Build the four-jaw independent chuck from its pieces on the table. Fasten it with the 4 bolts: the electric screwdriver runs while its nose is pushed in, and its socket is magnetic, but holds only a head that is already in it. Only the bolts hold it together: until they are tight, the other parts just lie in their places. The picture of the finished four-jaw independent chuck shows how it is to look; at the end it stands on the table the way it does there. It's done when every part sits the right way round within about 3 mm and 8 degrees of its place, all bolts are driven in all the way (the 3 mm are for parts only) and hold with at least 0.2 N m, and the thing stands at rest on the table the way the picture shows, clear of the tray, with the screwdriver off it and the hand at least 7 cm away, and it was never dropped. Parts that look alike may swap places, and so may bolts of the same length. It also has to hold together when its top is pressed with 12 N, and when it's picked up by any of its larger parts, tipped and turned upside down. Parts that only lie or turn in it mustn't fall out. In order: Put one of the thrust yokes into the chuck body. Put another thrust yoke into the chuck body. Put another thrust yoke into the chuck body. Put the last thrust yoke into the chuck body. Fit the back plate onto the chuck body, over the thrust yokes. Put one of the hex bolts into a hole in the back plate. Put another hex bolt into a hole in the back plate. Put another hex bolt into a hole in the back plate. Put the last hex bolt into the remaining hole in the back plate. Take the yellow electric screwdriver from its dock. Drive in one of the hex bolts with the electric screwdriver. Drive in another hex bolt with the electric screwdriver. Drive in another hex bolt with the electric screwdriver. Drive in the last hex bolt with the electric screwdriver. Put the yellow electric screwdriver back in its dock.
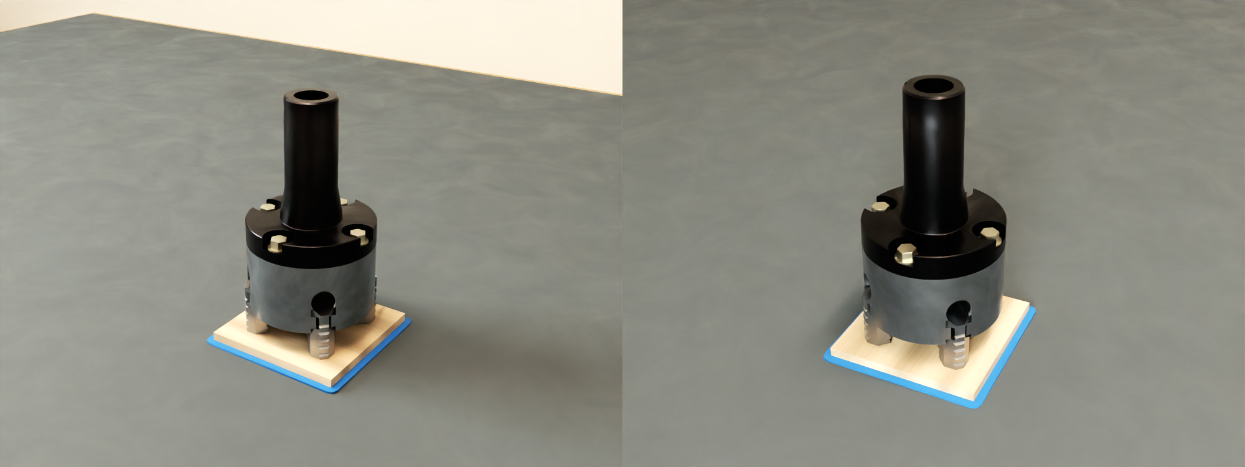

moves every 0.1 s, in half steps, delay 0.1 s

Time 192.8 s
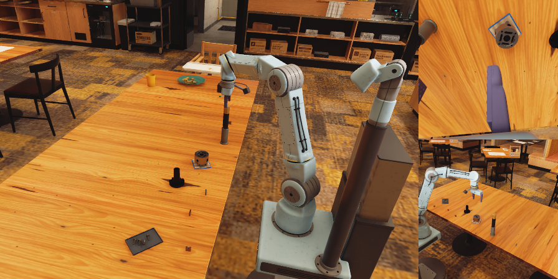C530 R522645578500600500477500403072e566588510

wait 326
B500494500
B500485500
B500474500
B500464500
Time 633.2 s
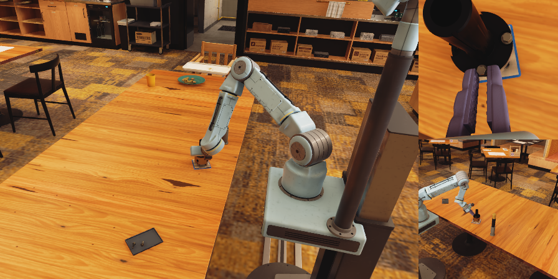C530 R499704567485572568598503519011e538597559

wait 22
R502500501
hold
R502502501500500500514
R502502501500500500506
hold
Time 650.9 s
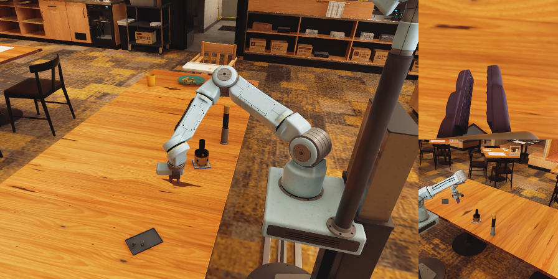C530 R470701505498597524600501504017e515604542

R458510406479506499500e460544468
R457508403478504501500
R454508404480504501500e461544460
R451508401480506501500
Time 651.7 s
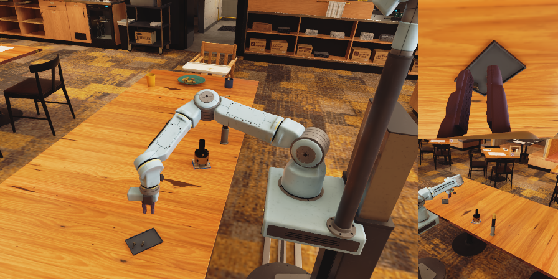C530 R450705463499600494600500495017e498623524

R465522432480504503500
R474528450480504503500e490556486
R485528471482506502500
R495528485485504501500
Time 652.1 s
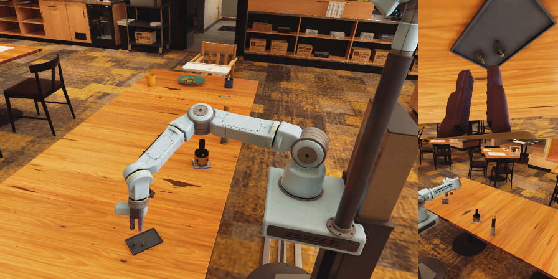C530 R443709447498598480600500492017e494634516

R498520493489502500500
R500514496493502502500
hold
hold
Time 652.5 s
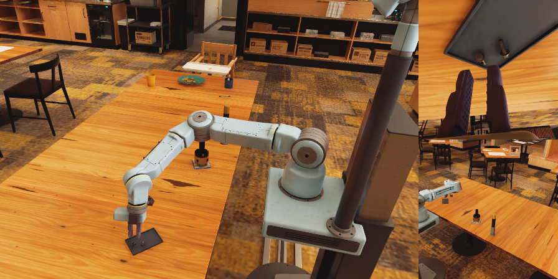C530 R442714445497596471599500489017e495640518

hold
hold
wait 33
R498504499494500500500
R499508497487498501500
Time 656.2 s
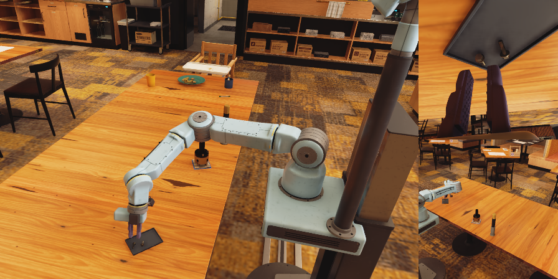C530 R442714445497595470599500489017e495641518

R498512495478494502500
R496516492469492503500
R496518492468496501500
R499518491472498500500e520564520
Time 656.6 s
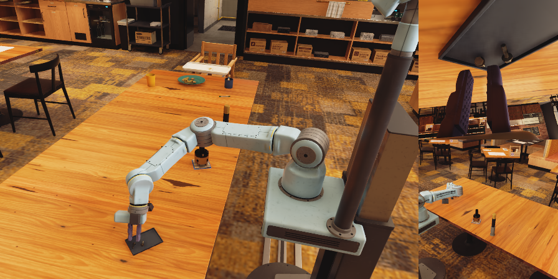C530 R441718443497588453600500493017e497649523

R497516490480498501500
R495512496490500503500
R497506497
hold
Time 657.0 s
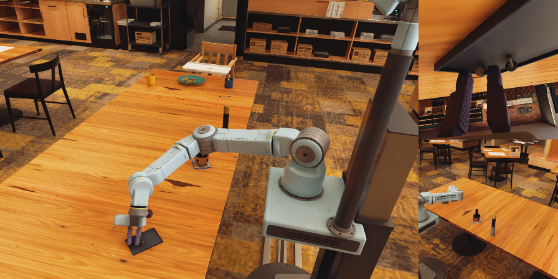C530 R441720442497582443600500494017e500659525

hold
R500500500500500500484
hold
hold
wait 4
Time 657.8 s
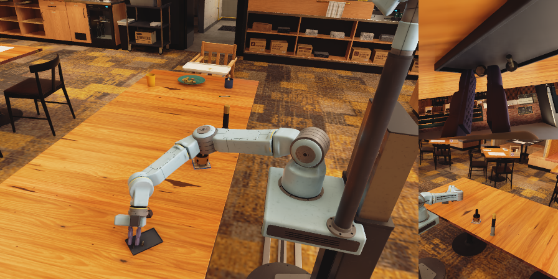C530 R441720442496582443600500494011e500659525

hold
hold
hold
hold
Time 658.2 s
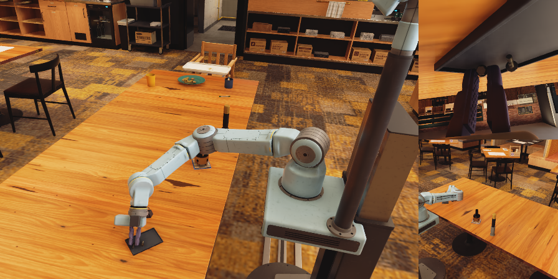C530 R441720442496582443600500494010e500659525

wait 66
R500496500501500498500
R500488500503502499500
R502478505506506500500
R506470513511510500500
R510464529514514497500
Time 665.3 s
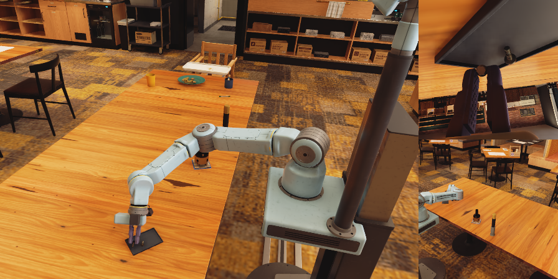C530 R441718442496583445600500492010e500656526

R518462545519518494500e508442531
R525470565522520493500
R532478580524522494500
R535482590524524492500e526438544
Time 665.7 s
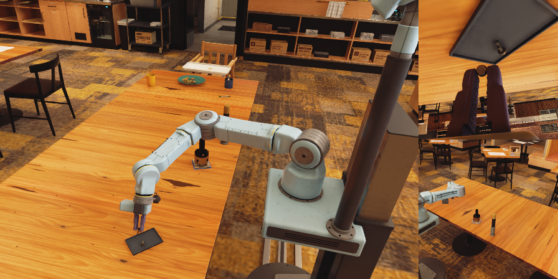C530 R445711452492590458598499478010e501644532

R538486593525524490500
R536490592525522490500e527446536
R534490592524524487500
R532486597524524487500
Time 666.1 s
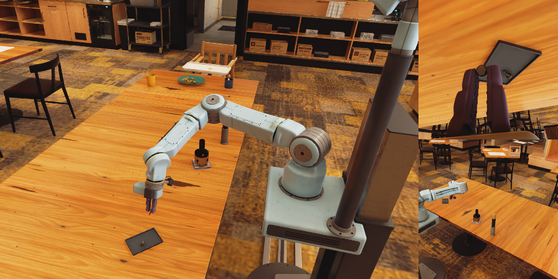C530 R453707472491597477592499461010e508631542

R531486597522522487500e528454523
R532486599523524485500
R535488596521524482500e527462519
R533486591521524482500
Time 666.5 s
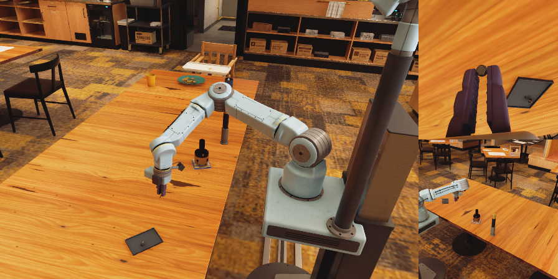C530 R460704494499600495583498444010e514620547

R532488593520524482500e522466515
R530486592520524482500
R529486594518524481500e518474509
R529488594516524478500
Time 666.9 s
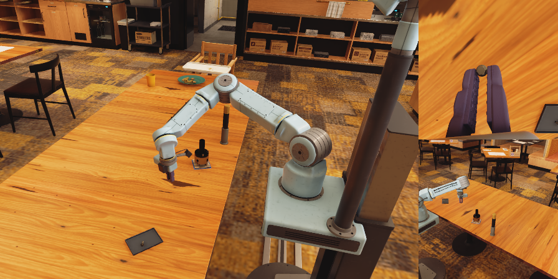C530 R467701514512599509571498429010e519612551

R531488597516524478500e513484505
R529488596516524478500
R531488597515522478500
R531490597513522477500e506498507
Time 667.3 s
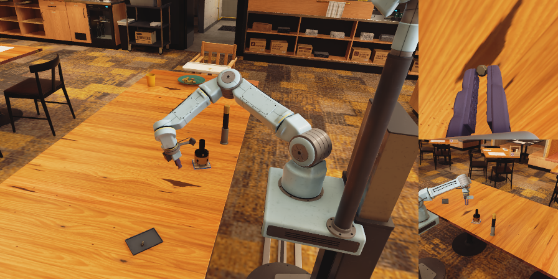C530 R473698535530594517556497417010e523608552

R530492598511524476500
R531494597511524476500
R531494584511522476500e494516500
R532498574508522477500
